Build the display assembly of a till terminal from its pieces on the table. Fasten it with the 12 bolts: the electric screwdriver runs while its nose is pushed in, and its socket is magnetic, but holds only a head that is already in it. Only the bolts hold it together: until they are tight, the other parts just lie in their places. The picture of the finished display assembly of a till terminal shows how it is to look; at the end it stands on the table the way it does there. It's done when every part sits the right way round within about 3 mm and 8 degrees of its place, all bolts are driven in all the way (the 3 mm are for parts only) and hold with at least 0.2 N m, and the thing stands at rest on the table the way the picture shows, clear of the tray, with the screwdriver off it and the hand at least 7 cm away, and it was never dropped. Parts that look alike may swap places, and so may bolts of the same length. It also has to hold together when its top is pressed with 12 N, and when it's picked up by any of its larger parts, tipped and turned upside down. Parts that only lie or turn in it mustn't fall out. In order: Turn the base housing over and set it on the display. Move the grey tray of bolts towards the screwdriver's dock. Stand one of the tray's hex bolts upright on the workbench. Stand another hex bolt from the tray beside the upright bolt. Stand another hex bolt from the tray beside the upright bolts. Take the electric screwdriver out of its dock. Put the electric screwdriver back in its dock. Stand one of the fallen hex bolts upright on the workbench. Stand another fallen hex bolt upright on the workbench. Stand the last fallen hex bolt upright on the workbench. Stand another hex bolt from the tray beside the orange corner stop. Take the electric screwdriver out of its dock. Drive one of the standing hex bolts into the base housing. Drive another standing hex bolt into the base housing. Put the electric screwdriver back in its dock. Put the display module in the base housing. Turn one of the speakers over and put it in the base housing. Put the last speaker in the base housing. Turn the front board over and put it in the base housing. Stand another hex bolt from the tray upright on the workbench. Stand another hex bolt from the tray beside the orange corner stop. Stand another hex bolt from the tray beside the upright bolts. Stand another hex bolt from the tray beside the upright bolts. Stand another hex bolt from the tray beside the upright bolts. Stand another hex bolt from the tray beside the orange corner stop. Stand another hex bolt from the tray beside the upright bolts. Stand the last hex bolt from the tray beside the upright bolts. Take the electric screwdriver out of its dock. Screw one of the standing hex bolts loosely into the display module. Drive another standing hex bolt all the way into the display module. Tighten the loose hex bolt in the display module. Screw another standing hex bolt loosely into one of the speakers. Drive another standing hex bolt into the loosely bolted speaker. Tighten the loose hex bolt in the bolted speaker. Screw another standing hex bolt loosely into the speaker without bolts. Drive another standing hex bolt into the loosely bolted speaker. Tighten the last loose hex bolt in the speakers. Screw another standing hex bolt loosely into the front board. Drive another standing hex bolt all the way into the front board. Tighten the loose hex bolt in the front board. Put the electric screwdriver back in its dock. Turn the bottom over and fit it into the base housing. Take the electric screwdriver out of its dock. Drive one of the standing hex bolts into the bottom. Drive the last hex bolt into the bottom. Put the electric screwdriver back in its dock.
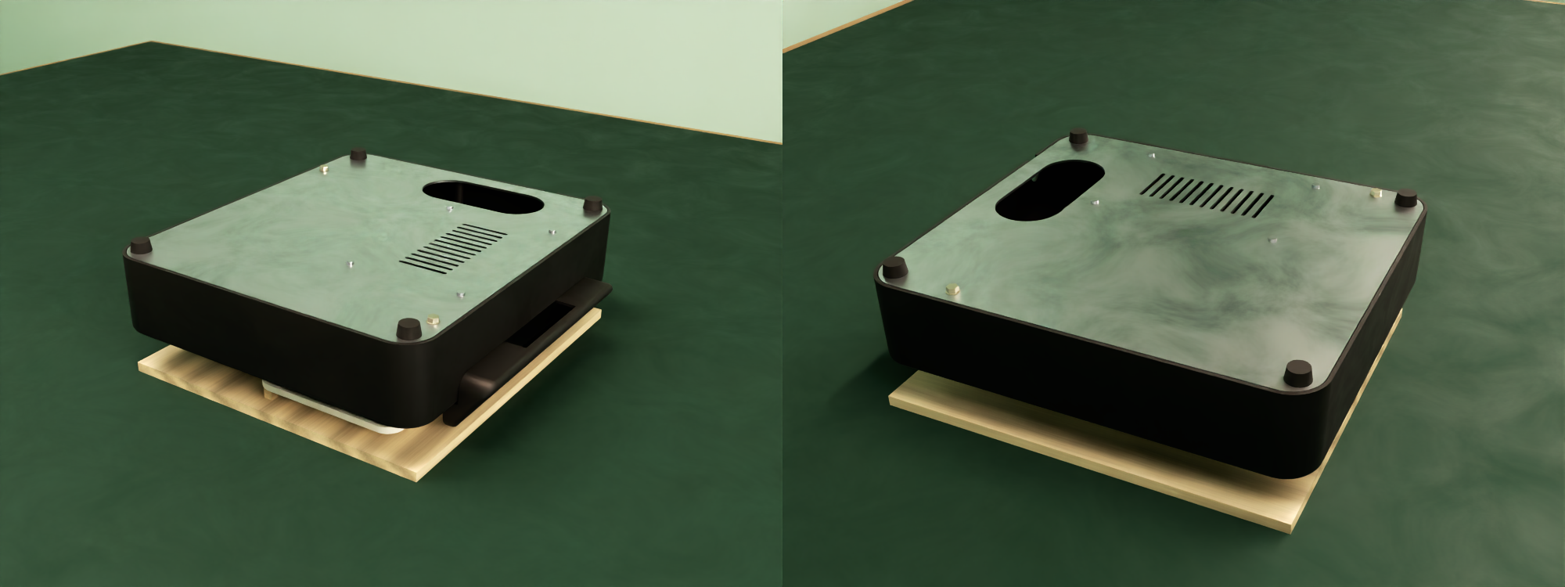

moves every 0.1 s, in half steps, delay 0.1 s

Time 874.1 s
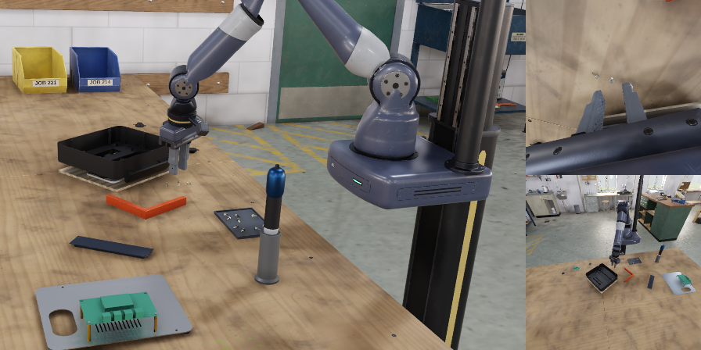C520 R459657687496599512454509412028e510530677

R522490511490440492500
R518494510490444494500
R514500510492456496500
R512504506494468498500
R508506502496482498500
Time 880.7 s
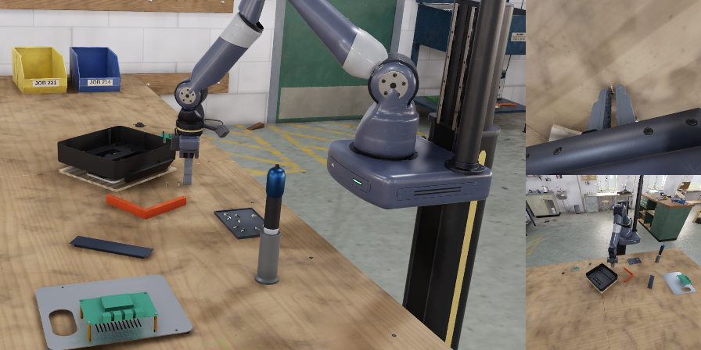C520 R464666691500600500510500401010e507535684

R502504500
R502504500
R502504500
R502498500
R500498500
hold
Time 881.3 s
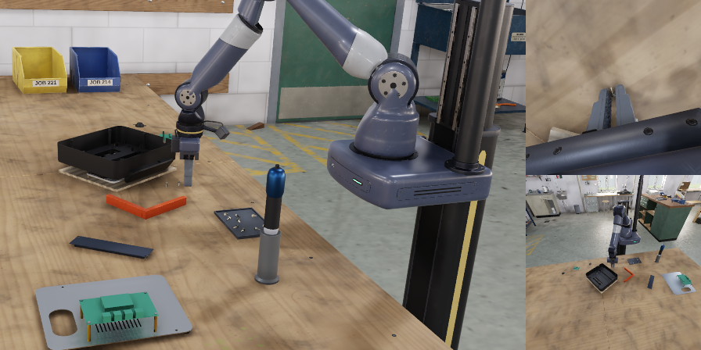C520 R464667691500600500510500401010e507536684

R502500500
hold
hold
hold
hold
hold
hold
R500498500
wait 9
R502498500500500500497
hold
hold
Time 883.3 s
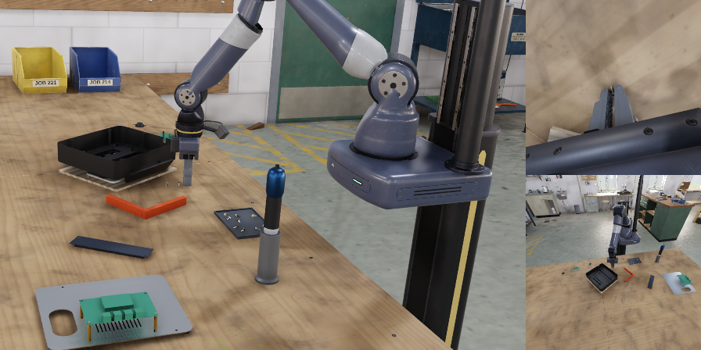C520 R464667691500600500510500401007e507536684

hold
R502500500500500502497
hold
hold
R500498500
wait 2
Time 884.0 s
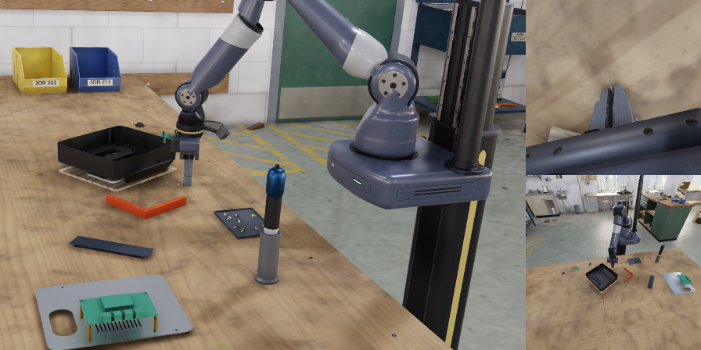C520 R464667690500600500510500401006e507535684

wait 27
R500494500
R500486500
R500476500500496500500
R502468500500490500500
R502468502500476500500
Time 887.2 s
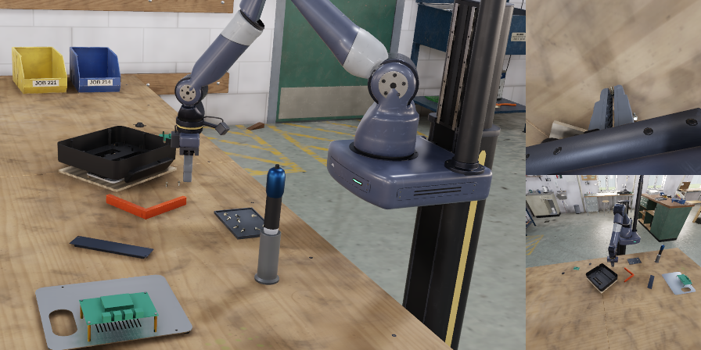C520 R464663690500600500512500401006e508534684

R502474500500460500500
R502484500500450500500
R502492500500442500500
R502498502500438500500
R502500500500438500500
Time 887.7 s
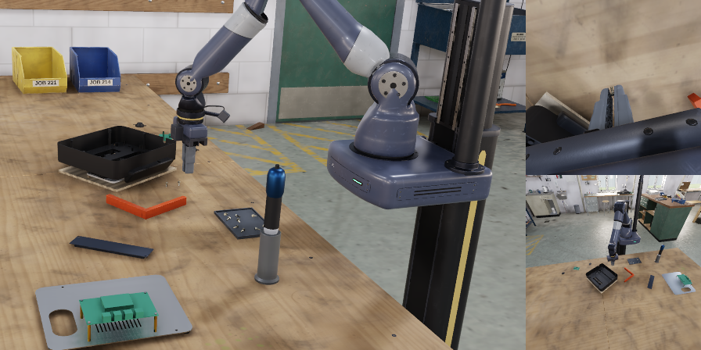C520 R464659691500600500554500416006e511530683

R502500500500436500500
R502500500500438500500
R502500500500438500500
R502498500500436500500
R502498500500438500500
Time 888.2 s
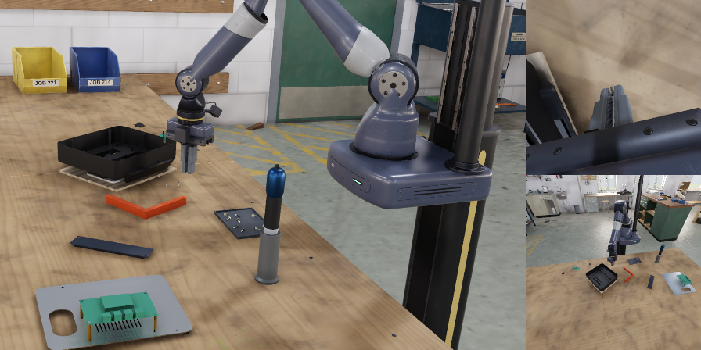C520 R464659691500600500592500461006e511530683

R502498500500438500500
R504498500500438500500
R504498498500438502500
R502502498500440502500
R500508500500446500500
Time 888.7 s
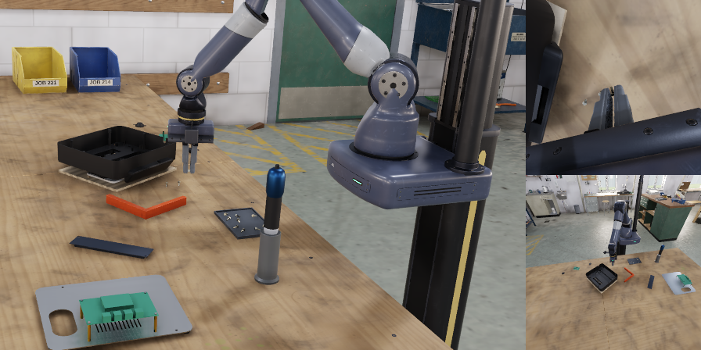C520 R465659690500600500598501520006e511529683

R500518500500456500500
R502526500500470500500
R502526500500484500500
R502520500
R500512500
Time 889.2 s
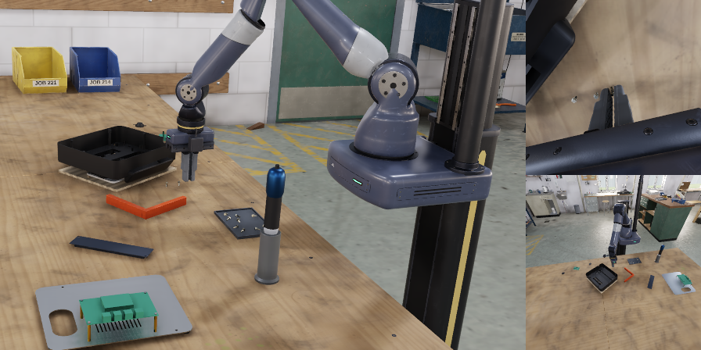C520 R465665690500600500587500548006e508533684

hold
hold
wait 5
R502500500
R502502500
R502506500
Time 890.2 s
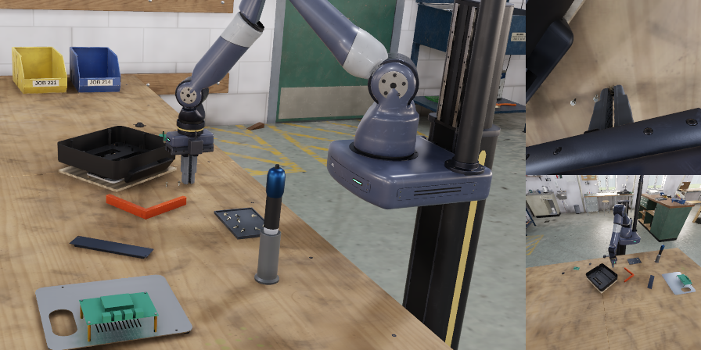C520 R464666690500600500588500548006e507534684

R502506502
R502506502
R500506500
R502498500
hold
hold
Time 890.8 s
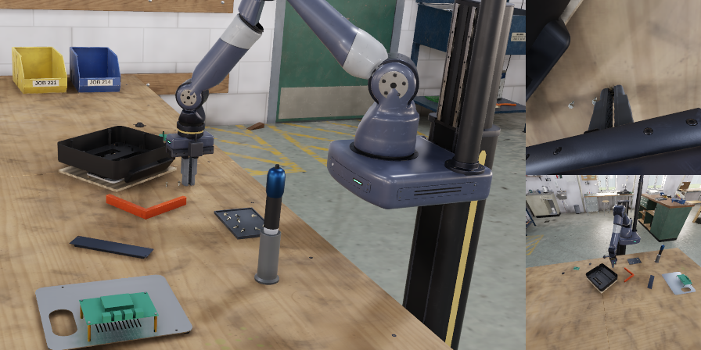C520 R465667691500600500588500548006e507535684

hold
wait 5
R500500500500498500505
hold
hold
hold
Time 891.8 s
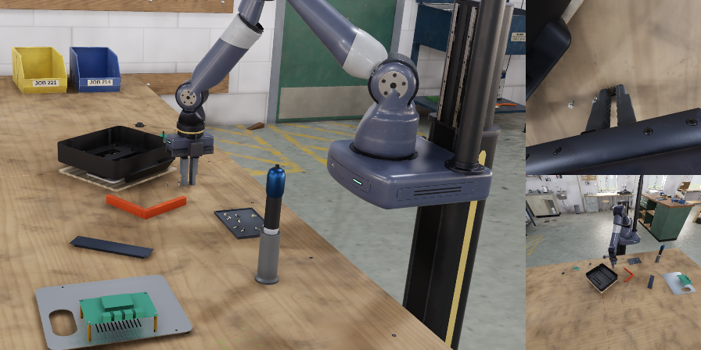C520 R464667691500600500587500549011e507535684

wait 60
R502498500
R502492500
R502486502502500500505
R502480502506502500500
R500474502514502498505
R502474504526502495500
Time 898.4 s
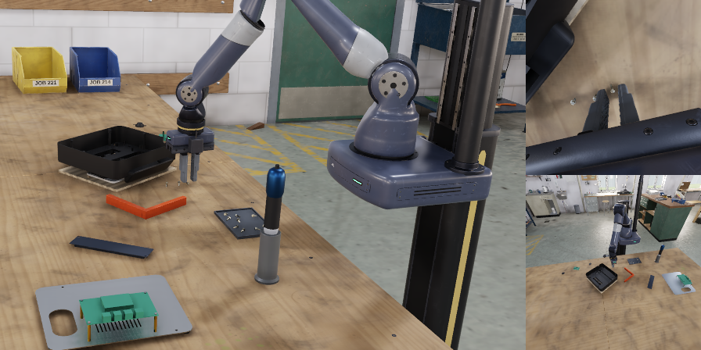C520 R465664691500600503588498548017e508533683

R506476504538504495506
R506478504548506499500
R506480504554504503505
R504482504558500511500
R500482504556498519505
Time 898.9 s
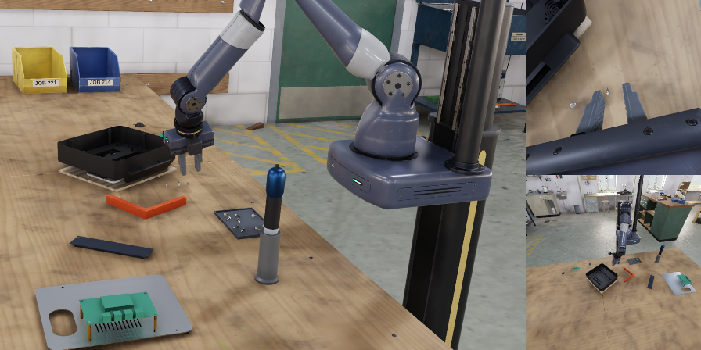C520 R465658692503592538589480541028e508532671

R498482502551494527500
R498484502547488533505
R496486500541484539500
R494488498531482539500
R496494496521482535500
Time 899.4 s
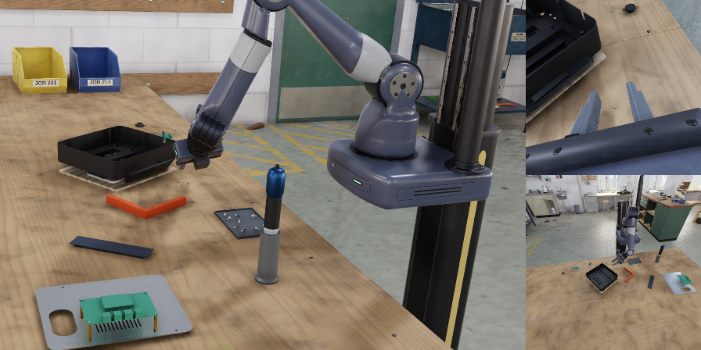C520 R465654692473560576591489541038e506538655

R498500496513486526500
R500506498508490516500
R500510500502496508505
hold
R500502500
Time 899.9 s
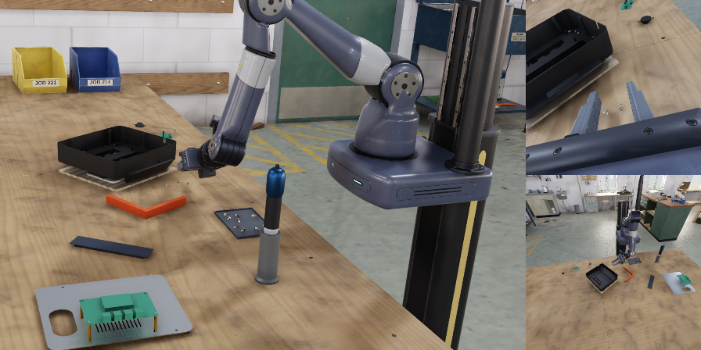C520 R464655691457547577587500549042e504544650

R500500500500500500497
hold
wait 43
R502500502500500500493
R502506502
R502516502500502500492
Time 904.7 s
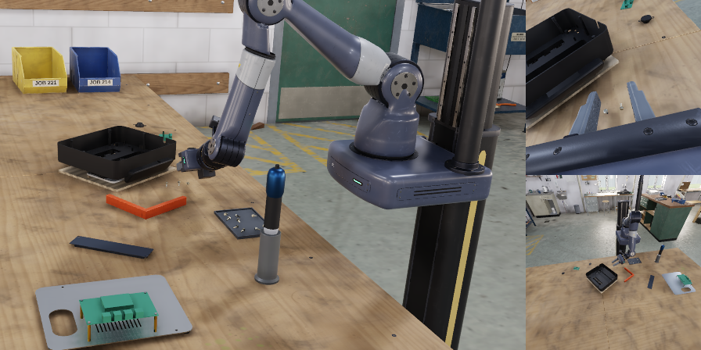C520 R464655691457547577587500549039e504544650

R500526502500502500492
R500530502500502500500
R500526502500504500492
R500516500
R500506500500500500494
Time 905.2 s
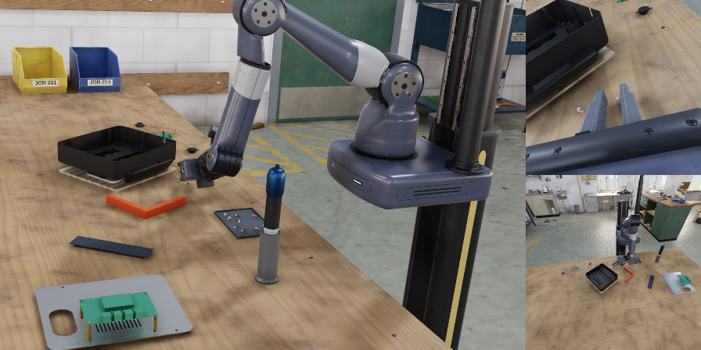C520 R464662692459547578589500546017e501551649

hold
hold
hold
R502500500
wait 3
R502502502
R502506504
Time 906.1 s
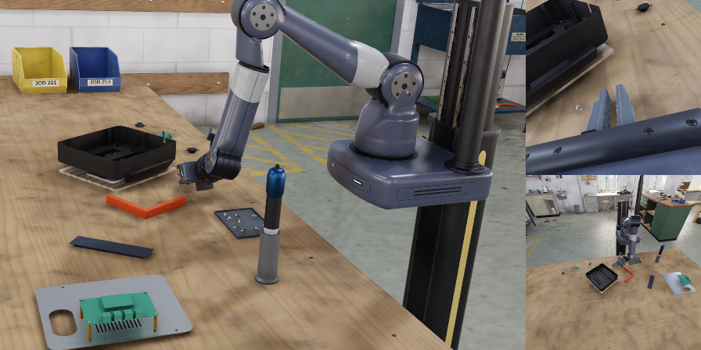C520 R464663691459547578589500546011e500552649

R502510504
R500510502
R500506502
R502504502
R502498502
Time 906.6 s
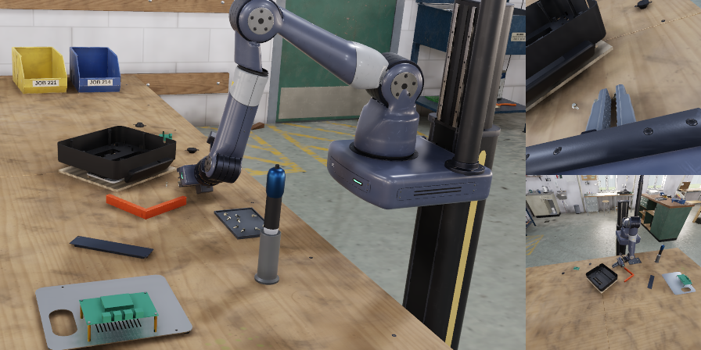C520 R464665692459547578589500546011e500554649

hold
hold
hold
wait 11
R500500500500500500496
hold
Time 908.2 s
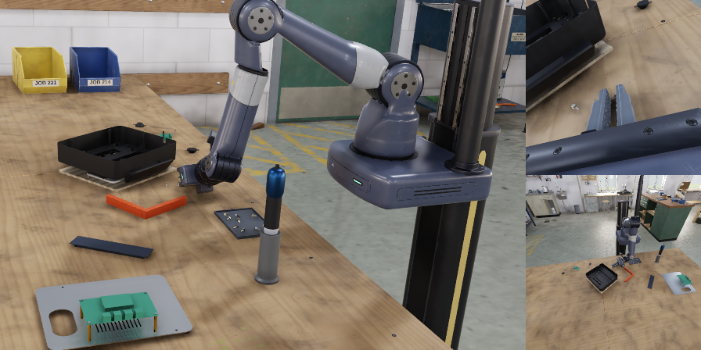C520 R464665692459547578589500546011e500554649

R502500502500502502497
hold
hold
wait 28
R500494502
R500488502
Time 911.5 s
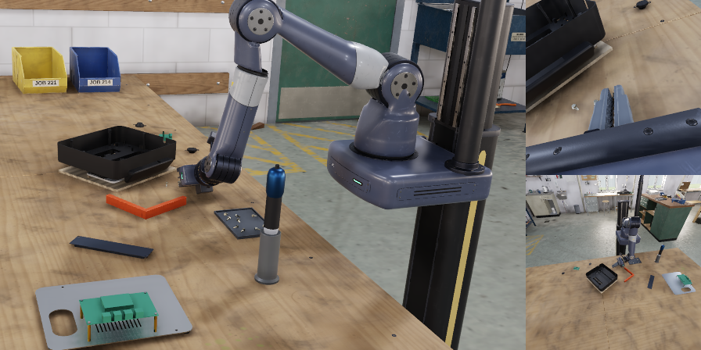C520 R464665692459546579589500546006e499554649

R502482504498504496500
R506480504496510490500
R508482506490518482500
R510486508483526476500
R510494508475530471500
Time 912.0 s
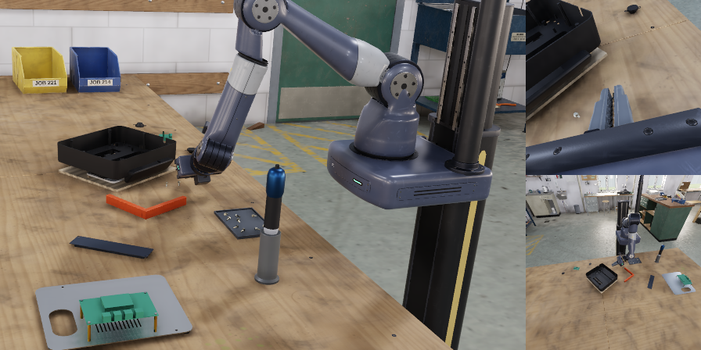C520 R465660693473554579593493537006e502548651

R510498506467530469500
R510500504459528471500
R510498502453526475500
R508498498448520481500
R506498496444516487500
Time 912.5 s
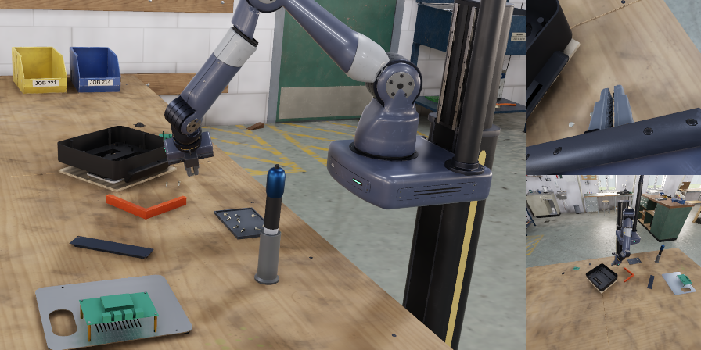C520 R467660694509582556596478518006e504539663

R504498496442514493500
R502498496442512499500
R502496494442512505500
R500494494444510511500
R498498496450508513500
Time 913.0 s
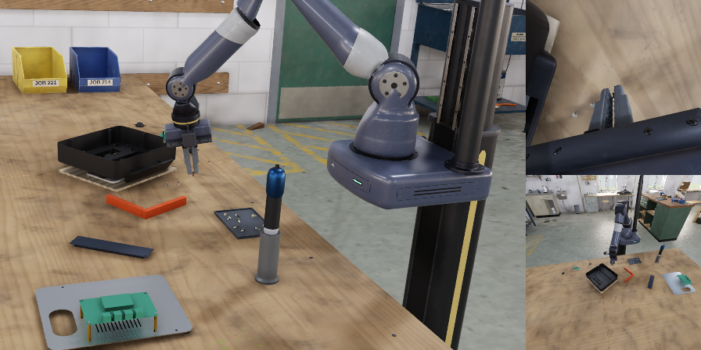C520 R467659693514599505598485517006e508533681

R498506498458506515500
R498516498472506511500
R500520498484504508500
R502520498
R502514500
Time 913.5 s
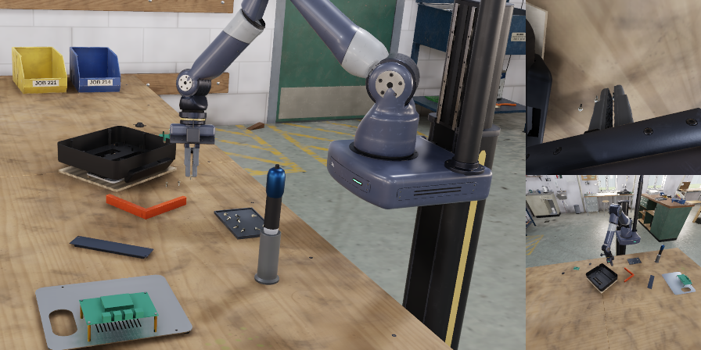C520 R466663692503597476599500514006e509535693

R500508500
hold
hold
hold
R502498500498500500500
hold
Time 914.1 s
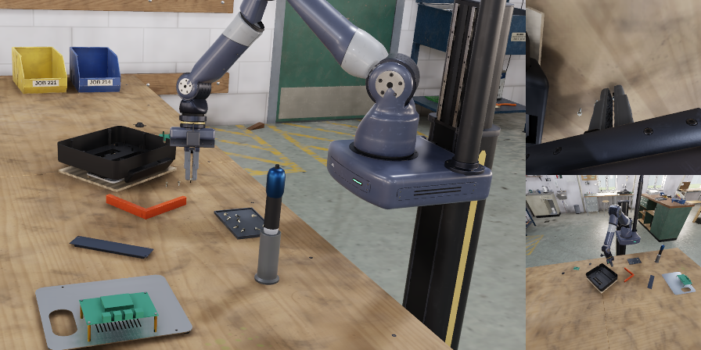C520 R466664692503597476599500514006e508536693

hold
hold
R502502500
R502504500
R502504500
R502504500
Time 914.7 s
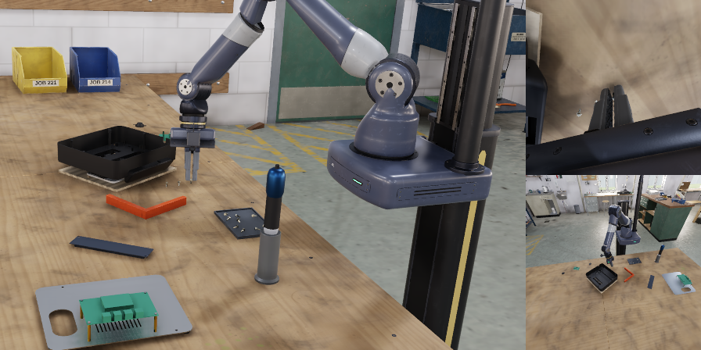C520 R466665692503597475599500514006e508537694

R502506500
R502506500
R502498500
hold
hold
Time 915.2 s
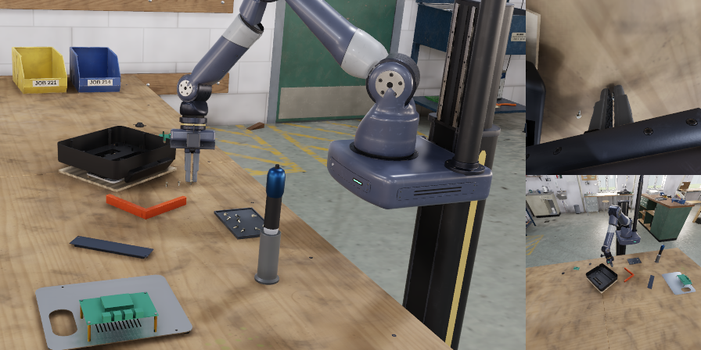C520 R466666692503597475599500514006e508537694

hold
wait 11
R502500500500500500514
R502500500500500500505
hold
hold
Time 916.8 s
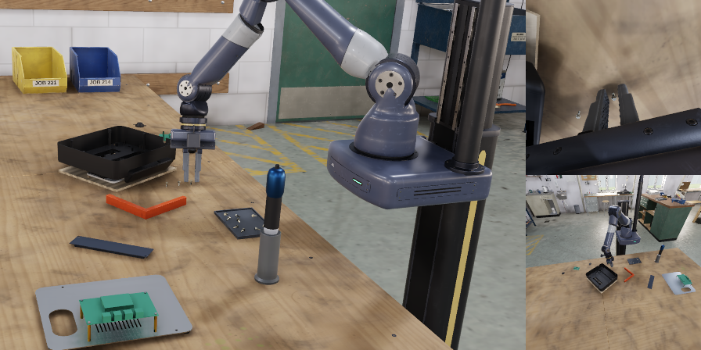C520 R466666692503597475599500514016e508537694

hold
hold
hold
hold
hold
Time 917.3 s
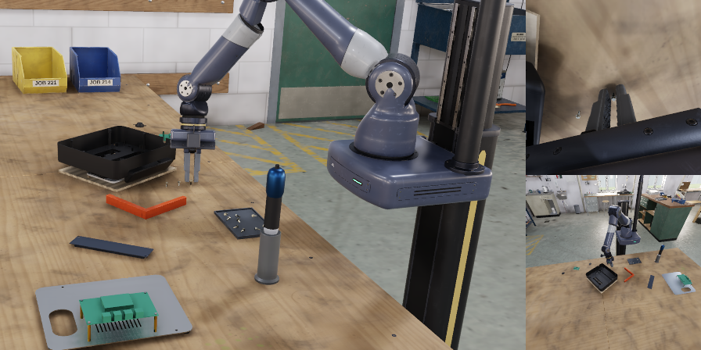C520 R466666692503597475599500514011e508537694

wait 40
R500496500
R500490498
R502484498500502500500
R504478494498508498500
R506476490494520496504
R510480482488532492500
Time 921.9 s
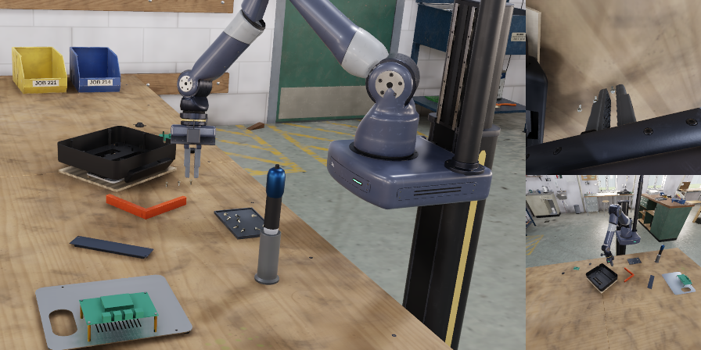C520 R466662691503597474600499509012e509535694

R515484474484542488500
R515488470482550484500
R517492468482554482500
R519494466480554480500
R519494464481554478500
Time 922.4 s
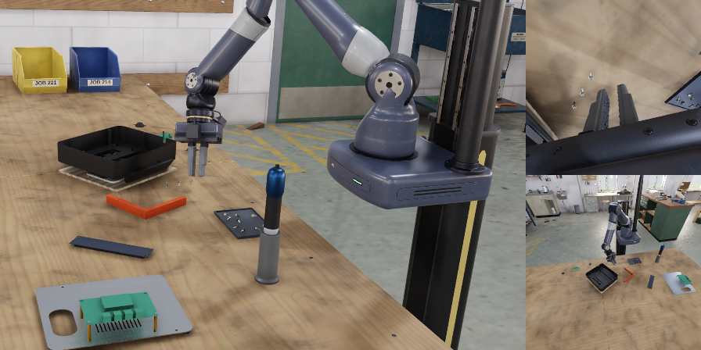C520 R470659684501591459593483467015e511533695

R519496464481554476500
R519494464479552475504
R517494466479550473500
R517494468479550471500
R517494468479550471500
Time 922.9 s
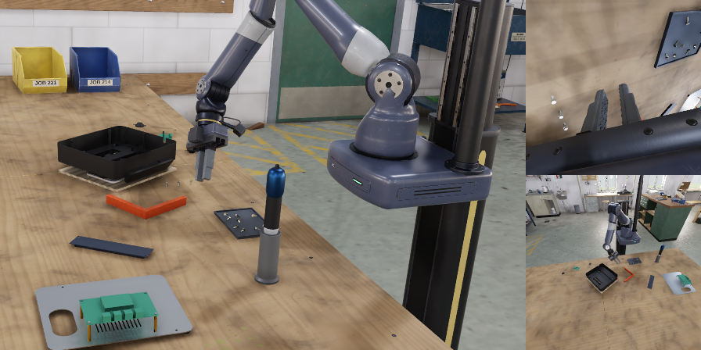C520 R475658674497581442559454433019e511533696

R517494466479550469500
R515492466479548467500
R515492468479546467500
R517492468479546467500
R517492468479546465505
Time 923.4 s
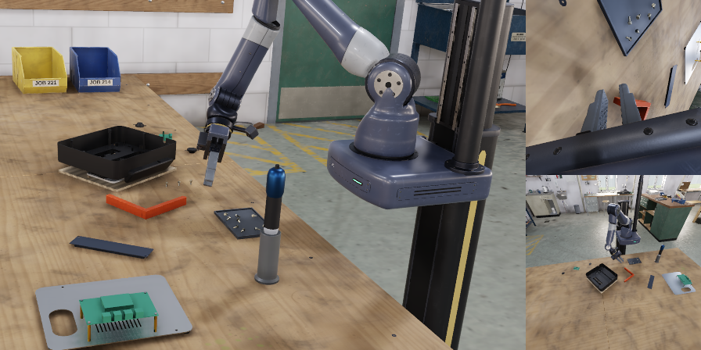C520 R479656665490570430507430429019e511534697

R515492470479544463500
R515492470477544463500
R517492470477544463500
R515494472477542463500
R515494470477540461500
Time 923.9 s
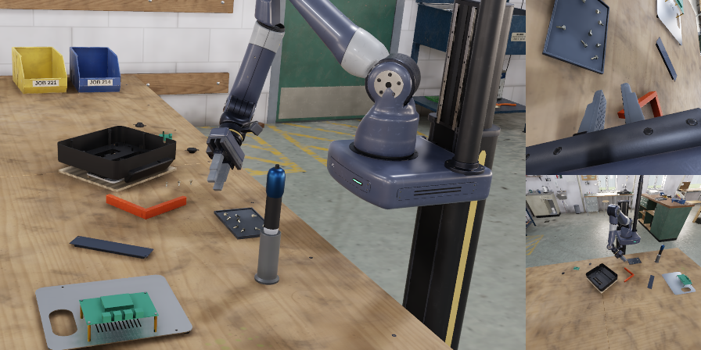C520 R483654657481559422454424454024e510536697

R517494470477540459500
R517494470477540459500
R517496468477538459504
R515496468477538459500
R515494468477538457500
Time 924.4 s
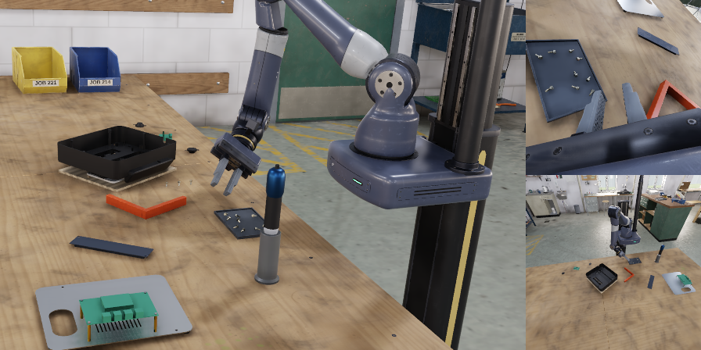C520 R487653648471551419417444494028e507538695

R517494470479536457500
R517496470479536457500
R517496470477536457500
R515502472479532461500
R513514476485526470500
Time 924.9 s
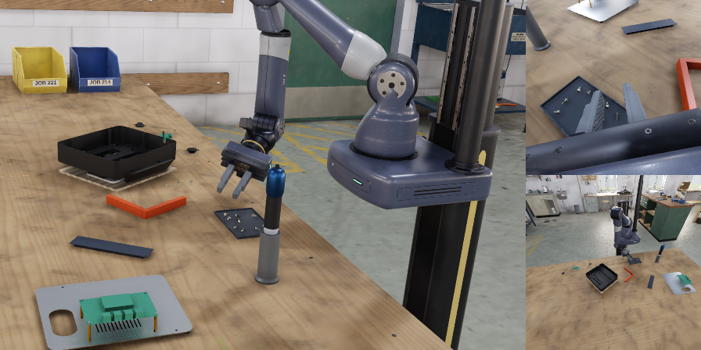C520 R491652640463547420407484533028e505540689

R508524482491518478500
R504532490494510488500
R500532496
R500526500
R502516500
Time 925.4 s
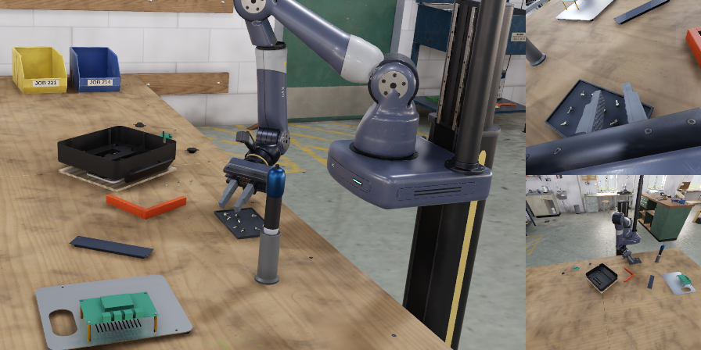C520 R492659636460547421411500545028e500548685

R502506500500500500500
hold
hold
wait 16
R502500502500500500492
R502502500
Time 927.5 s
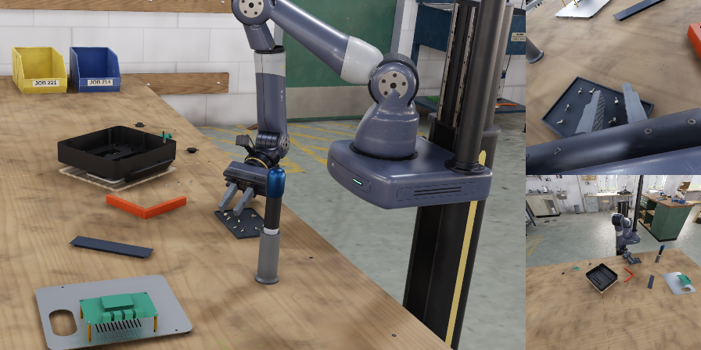C520 R492661636460547421411500545028e499550685

R502504500500498500492
R502506500
R502508500500498500497
R502508498
R502508498
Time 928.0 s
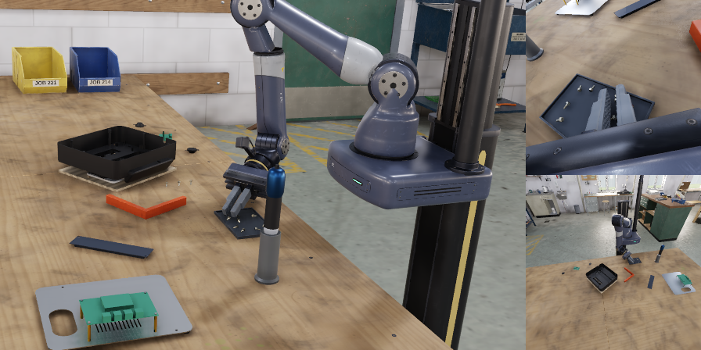C520 R493662636461547421410500544011e498552686

R500508500
R500508500
R500506500
R502500500
hold
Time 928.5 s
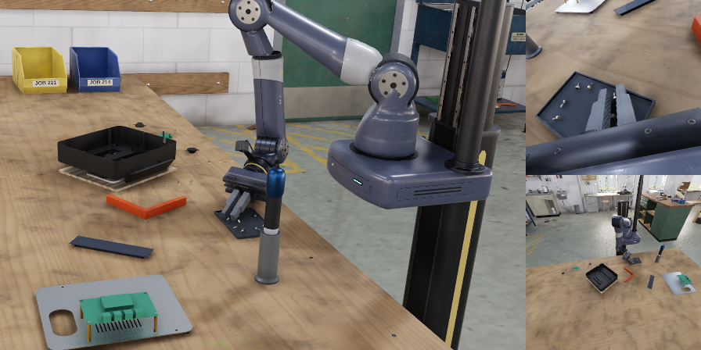C520 R492664636462547420410500544011e497554686

hold
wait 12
R500500500500500500496
hold
R502500500500500500496
R502500500500500500497
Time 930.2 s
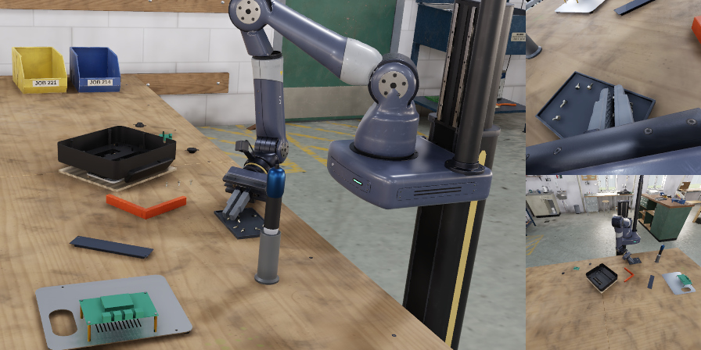C520 R492664636462547421410500544007e497554686

hold
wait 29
R500498500
R500494500
R500488502
R498482506504496506500
